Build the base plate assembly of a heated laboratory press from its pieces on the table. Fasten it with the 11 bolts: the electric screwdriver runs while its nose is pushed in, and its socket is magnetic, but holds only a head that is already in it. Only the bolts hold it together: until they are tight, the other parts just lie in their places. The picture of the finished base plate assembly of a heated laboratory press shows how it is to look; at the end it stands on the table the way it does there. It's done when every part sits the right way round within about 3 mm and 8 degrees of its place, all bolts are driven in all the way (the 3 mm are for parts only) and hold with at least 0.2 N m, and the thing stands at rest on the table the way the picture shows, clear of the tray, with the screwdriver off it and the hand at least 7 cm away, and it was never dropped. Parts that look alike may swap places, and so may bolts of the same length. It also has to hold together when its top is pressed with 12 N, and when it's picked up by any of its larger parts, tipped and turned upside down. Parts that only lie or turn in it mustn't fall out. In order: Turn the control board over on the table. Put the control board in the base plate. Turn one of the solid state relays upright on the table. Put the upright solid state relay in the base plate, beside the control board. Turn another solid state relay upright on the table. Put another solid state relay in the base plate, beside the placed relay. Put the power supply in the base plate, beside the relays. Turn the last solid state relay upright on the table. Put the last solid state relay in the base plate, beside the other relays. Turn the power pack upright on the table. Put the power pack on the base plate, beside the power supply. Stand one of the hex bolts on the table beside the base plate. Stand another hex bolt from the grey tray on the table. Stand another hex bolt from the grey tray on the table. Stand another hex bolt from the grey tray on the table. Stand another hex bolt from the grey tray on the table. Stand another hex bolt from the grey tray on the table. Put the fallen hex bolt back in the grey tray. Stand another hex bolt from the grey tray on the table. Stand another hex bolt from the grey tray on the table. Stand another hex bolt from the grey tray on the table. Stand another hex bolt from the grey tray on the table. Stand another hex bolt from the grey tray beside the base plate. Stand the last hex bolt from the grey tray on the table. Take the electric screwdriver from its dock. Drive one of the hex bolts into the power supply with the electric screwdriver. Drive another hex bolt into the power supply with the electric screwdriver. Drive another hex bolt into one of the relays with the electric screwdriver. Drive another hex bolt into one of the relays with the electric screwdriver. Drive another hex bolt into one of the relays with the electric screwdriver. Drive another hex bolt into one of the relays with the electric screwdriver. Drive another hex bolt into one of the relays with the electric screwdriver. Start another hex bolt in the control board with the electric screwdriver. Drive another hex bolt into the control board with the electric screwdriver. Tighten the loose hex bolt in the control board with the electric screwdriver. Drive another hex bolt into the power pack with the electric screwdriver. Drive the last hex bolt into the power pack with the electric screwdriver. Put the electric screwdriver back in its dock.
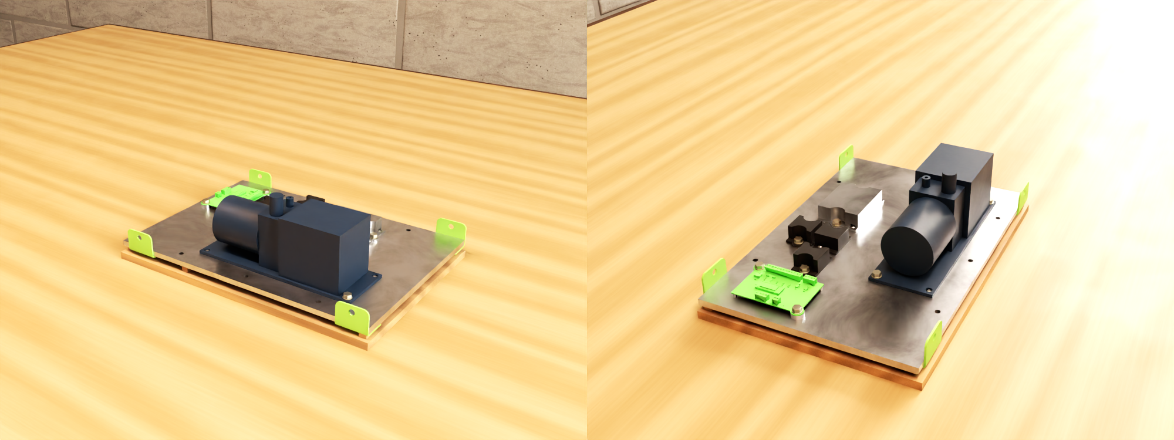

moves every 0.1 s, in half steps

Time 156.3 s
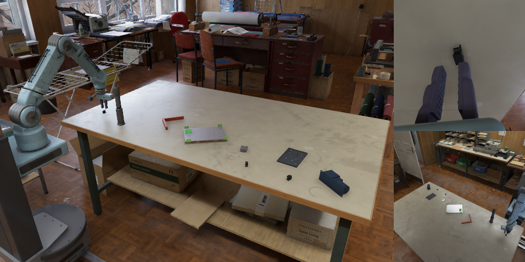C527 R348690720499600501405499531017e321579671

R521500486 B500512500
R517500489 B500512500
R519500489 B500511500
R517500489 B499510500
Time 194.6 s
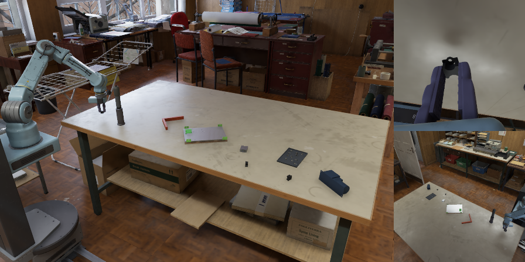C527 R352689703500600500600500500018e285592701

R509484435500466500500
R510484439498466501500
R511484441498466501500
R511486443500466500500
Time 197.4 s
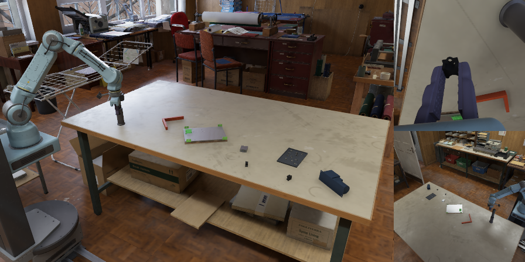C527 R388670651500600500491500600018e321573656

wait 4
B500499500
B500494500
B500485500
B500474500
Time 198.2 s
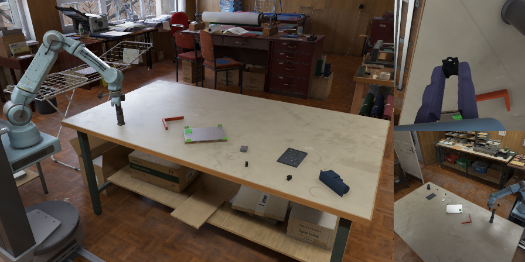C527 R391669650500600500491500600018e323573654

B500465500
B501457500
R500500500 B501450500
B500444500
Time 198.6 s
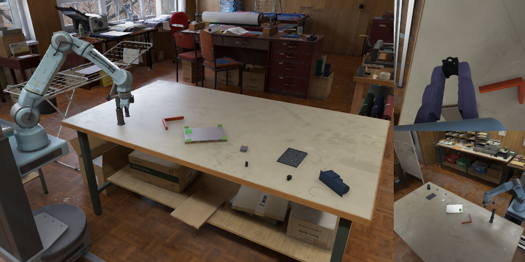C527 R406670640500600500491500600018e338573645

B500440500
B501437500
B501436500
B500436500
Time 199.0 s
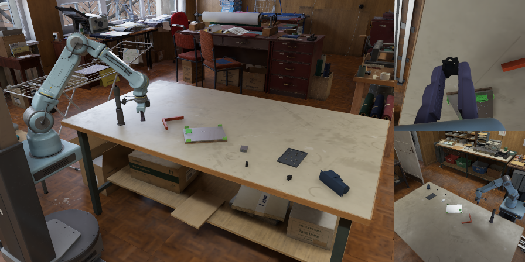C527 R429670625500600500491500600018e361573630

B500435501
B501439500
B501443500
B500449500
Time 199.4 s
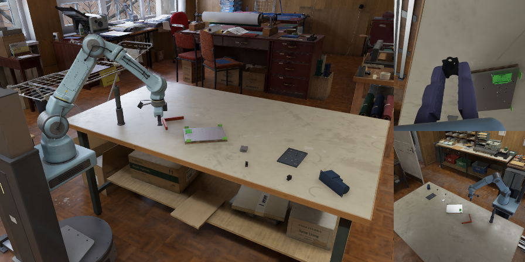C527 R452670610500600500491500600018e384573615

B500456500
B500464500
B500471500
B500480500
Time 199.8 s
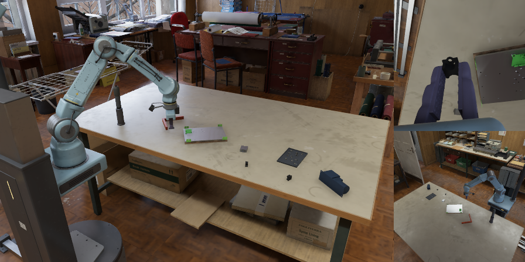C527 R466670601500600500491500600018e399573605

B500491500
hold
hold
hold
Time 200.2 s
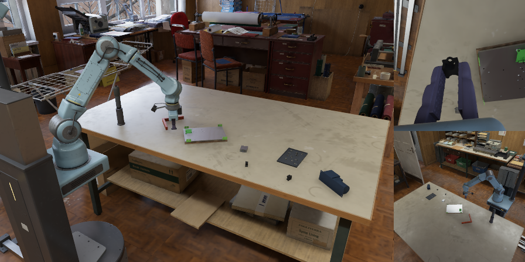C527 R468669600500600500491500600018e400573604

hold
hold
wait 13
R503502503
R508506512
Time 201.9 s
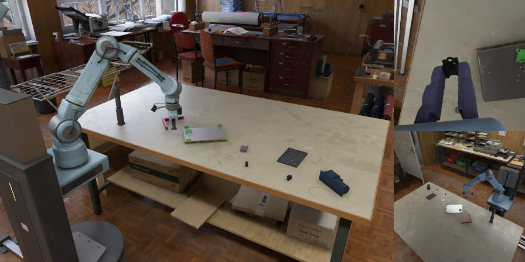C527 R468670600500600500491500600018e401573604

R517512524
R527520541
R535528556
R539532562
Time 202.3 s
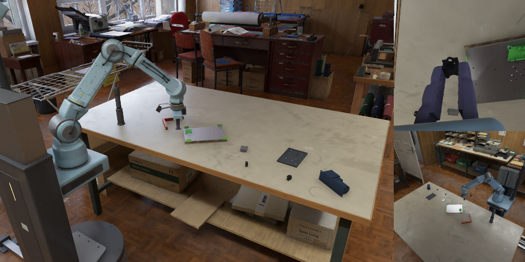C527 R474674608500600499491501600018e405579609

R544532565
R545534567
R545534567
R545534567
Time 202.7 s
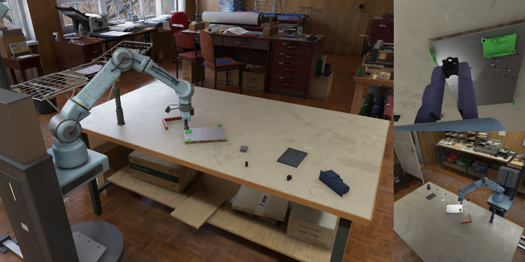C527 R484681623500600499491501600018e413590617

R544534563
R541532560
R533526552
R524518536
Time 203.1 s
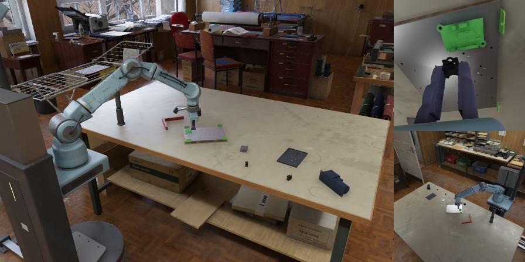C527 R493688636500600499491501600018e420603623

R513510519
R506504506
hold
R500500500
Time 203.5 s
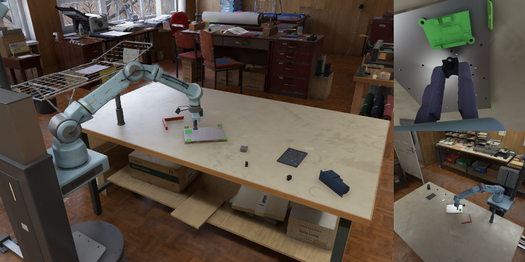C527 R494690639500600500491500600018e421606623

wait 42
R500502500
R500504500
R500506500
R500508500502500499500
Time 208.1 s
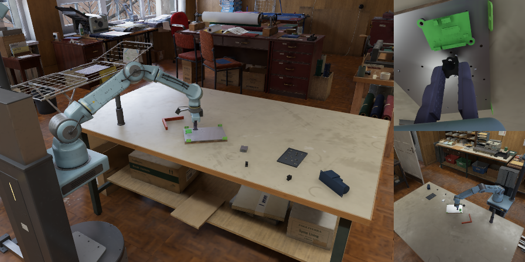C527 R494690639500600500491500600018e421606624

R500510500
R500510500
R498510501
R498510501
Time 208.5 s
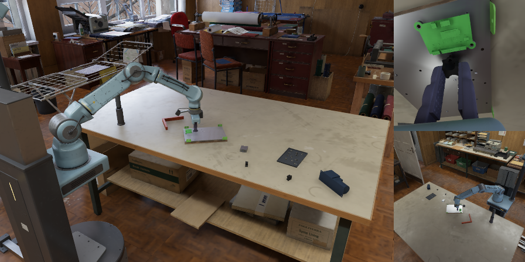C527 R494692639500600500491500600018e421607624

R499508503
R500506500
R500506500
R500506500
R500508500
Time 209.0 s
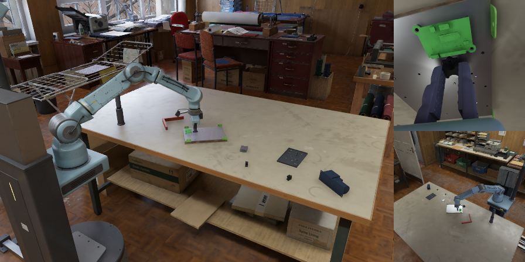C527 R494693639500600501491500600018e422607624

hold
R500508500501500502500
R500500500500500500500
hold
hold
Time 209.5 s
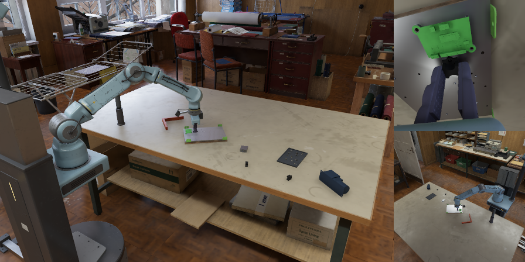C527 R494693639501600500491500600018e422607624

hold
hold
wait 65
R500500500501500502515
R500500500501500502507
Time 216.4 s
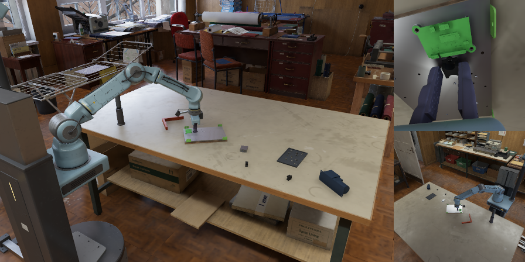C527 R494693639500600501491499600022e422607624

hold
hold
hold
R501498502
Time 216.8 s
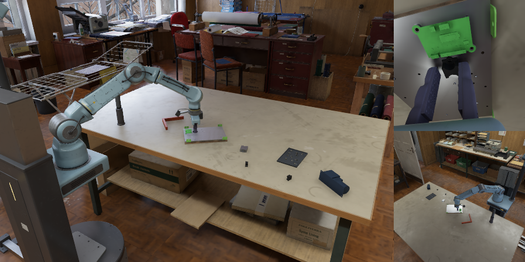C527 R494693639500600501491499600025e422608624

R499488504
R499474503
R499464503
R500468500
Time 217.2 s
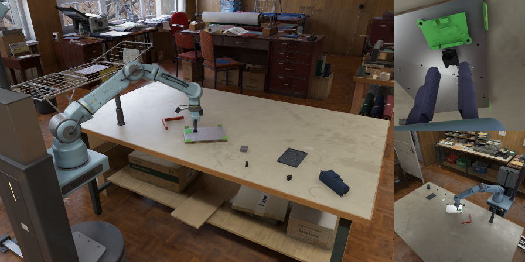C527 R494688639500600501491499600025e421605623

R500478500
R500490500
hold
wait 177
B500499500
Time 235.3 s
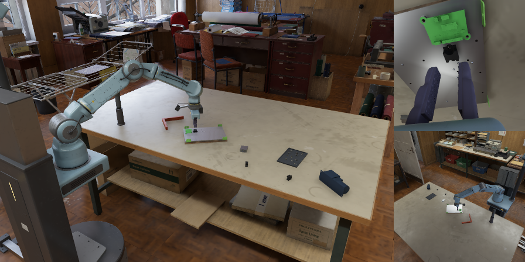C527 R494686639500600501491499600025e420604623

B500494500
B500485500
B500476500
B501468500
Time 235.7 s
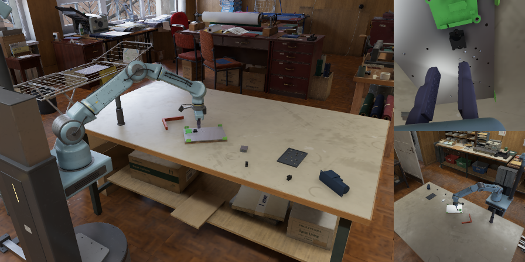C527 R500686635500600501491499600025e425604619

B501461500
B500454500
B500448500
B500443500
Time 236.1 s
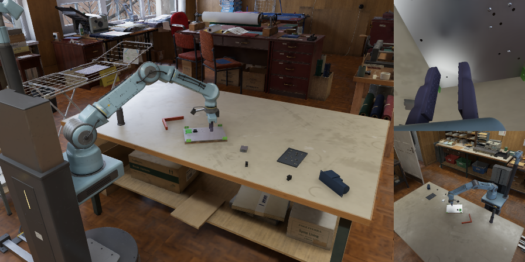C527 R518686624500600501491499600025e441604609

B500438500
B501434500
B501433500
B500433500
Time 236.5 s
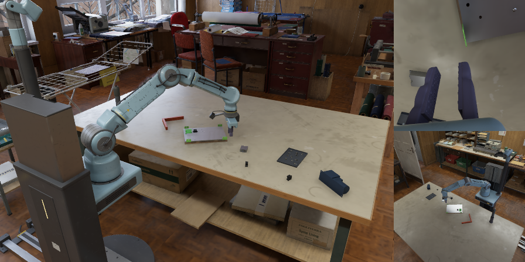C527 R542686608500600501491499600025e465604594

B500433500
B501436500
B501439500
B500442500
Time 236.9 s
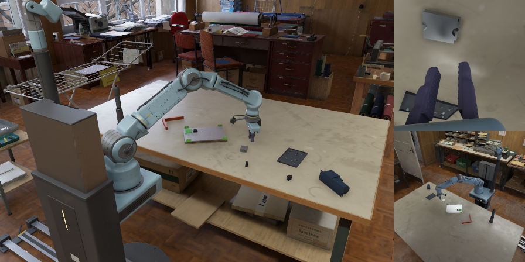C527 R566686593500600501491499600025e489604578

B500446500
B500451500
B500457500
B501465500
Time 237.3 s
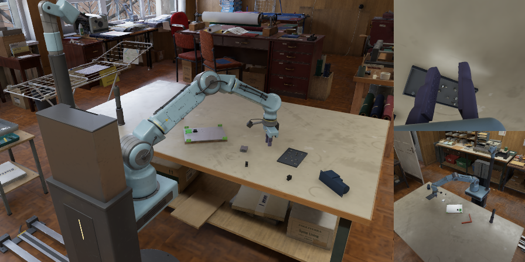C527 R583686582500600501491499600025e508604566

B501473500
B500481500
B500489500
hold
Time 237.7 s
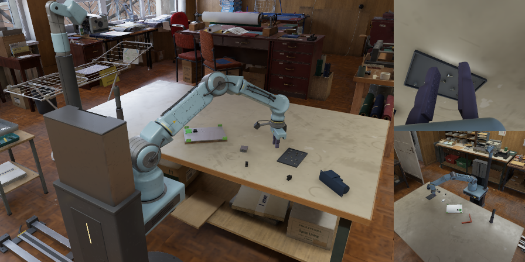C527 R589686578500600501491499600025e515604561

hold
hold
hold
hold
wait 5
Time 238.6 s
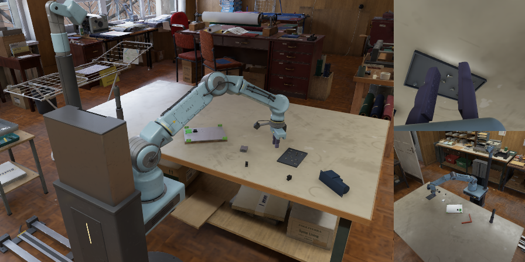C527 R589686578500600501491499600025e515604561

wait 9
R500500494500504500500
R501500485499508498503
R503500471499516498500
R503500456501524497495
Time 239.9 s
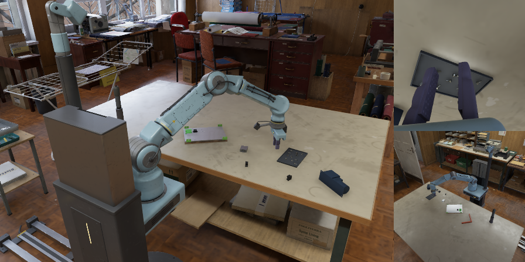C527 R589686575501600501498500600028e515603561

R503498444501530496500
R502498442498534494500
R502500442498536494500
R504500439499534496500
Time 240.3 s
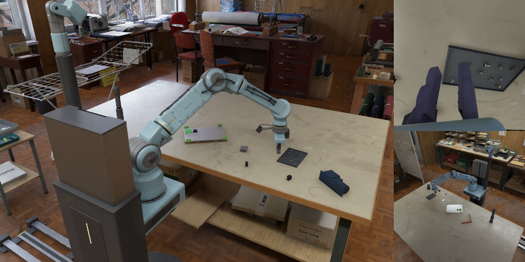C527 R590686562504600500523499597024e514599558

R505500437499534496500
R503502437498536494500
R501502438496536495500
R503502437497534497500
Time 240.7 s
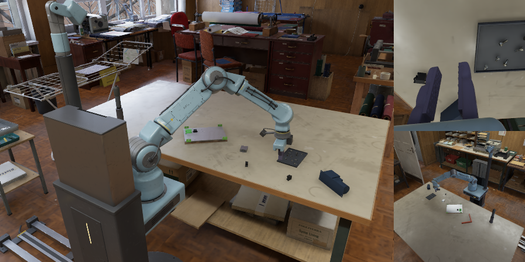C527 R590686548507600496548500588024e514598556

R506504439497534497500
R503504437497536497500
R501504438496534495500
R502506442497532497500
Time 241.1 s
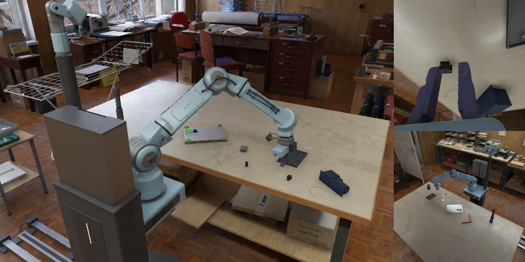C527 R591687535509599492569500572024e516598554

R502508453497526497500
R502506470497516499500
R501504485499510498500
R502502493
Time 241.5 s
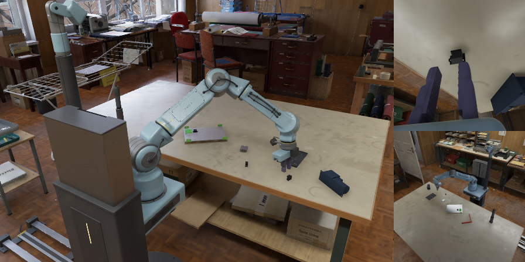C527 R592688527509599489579499561024e518600553

hold
hold
hold
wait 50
R500502500495500498500
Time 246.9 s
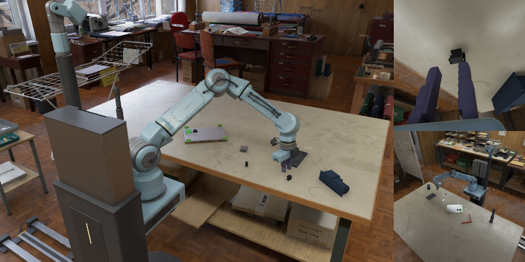C527 R592688527509599489579499561024e518600553

R500502500492500494500
R501506502483500489500
R503508501477500483500
R504510505474500480500
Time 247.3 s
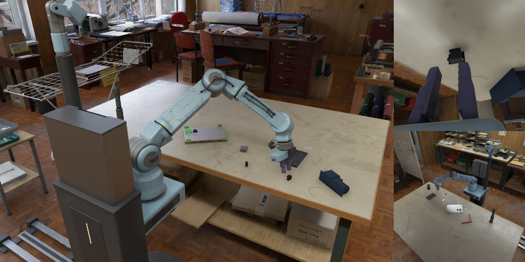C527 R592689527519595475579500561024e514602561

R503510503471500479500
R503514503471500479500
R503516503474498480500
R504518499479498484500
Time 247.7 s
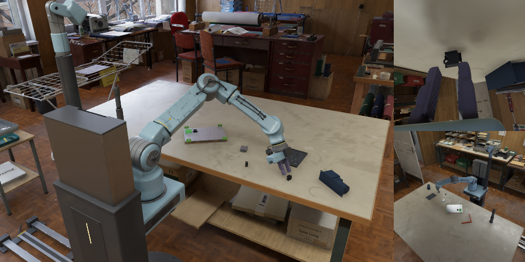C527 R593693528533584457579501562024e509611574

R505520496485500488500
R506516494492500494500
R505514496
hold
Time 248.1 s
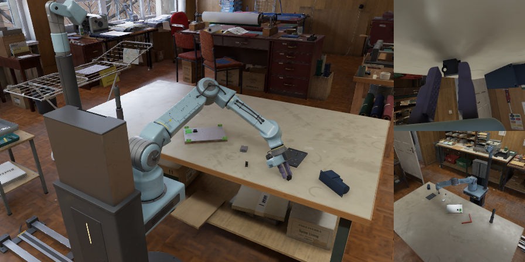C527 R594696527536581453579501562024e508617578

hold
hold
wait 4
R499500498499500498497
hold
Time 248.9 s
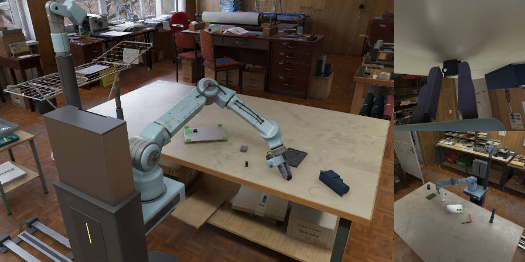C527 R594696527536580453579501562020e508617578

R497500499500500500496
R497500499
R497500499
hold
hold
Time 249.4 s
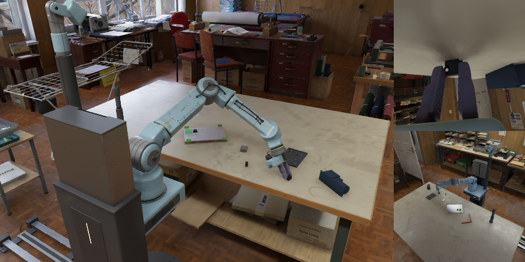C527 R593696526536581453579501562018e508617578

R499500498500500500491
hold
R500500500
hold
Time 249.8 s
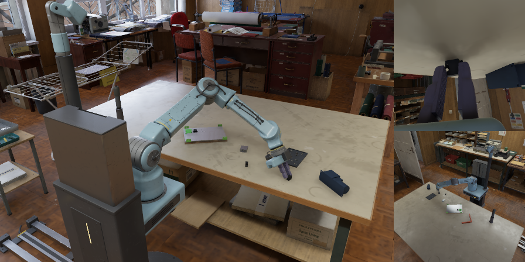C527 R593696526536581453579501562016e508617578

hold
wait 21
R500496500
R500490500503500503500
R500486500507500508500
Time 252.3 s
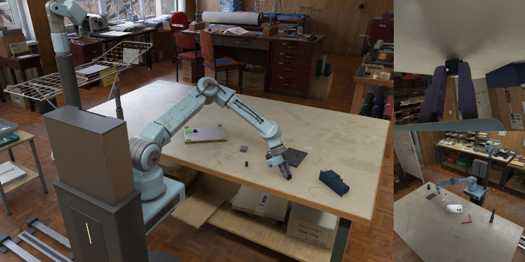C527 R593695526535581454579501562016e508615578

R501486497515500512500e513472472
R502488499521500516500
R502490499526500518500
R502494499527500522500
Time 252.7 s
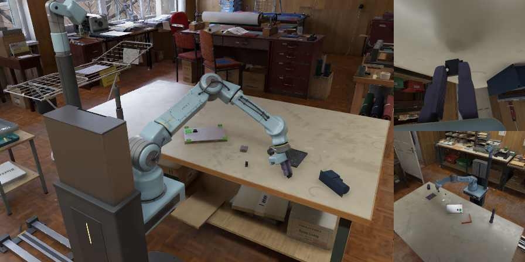C527 R593692526526590466579501562016e512608569

R500496500529500521500
R500500500529500521500
R500498500529500521500
R502500499527500522500
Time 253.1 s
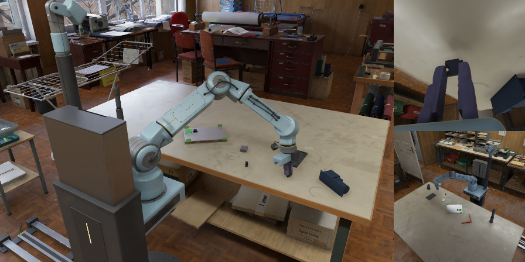C527 R593692526510599486579500562016e519603555

R501498497527500522500
R499500498529500521500
R499500498530500523500
R500500500527500522500
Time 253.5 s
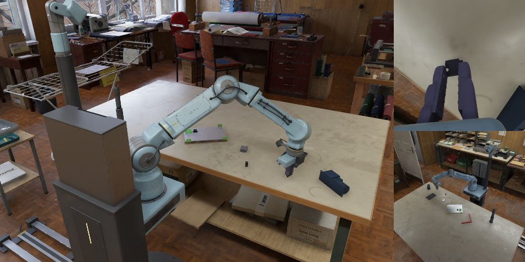C527 R593691526493599508579501562016e526604542

R502502499527500522500
R502500499529500521500
R500500500529500521500
R499500498529498521500
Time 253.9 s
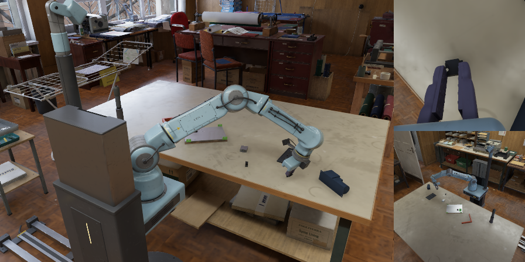C527 R594691526477593528579500562016e533609529

R500502500529498521500
R502502499527500522500
R502502499527500522500
R501504497529500521500
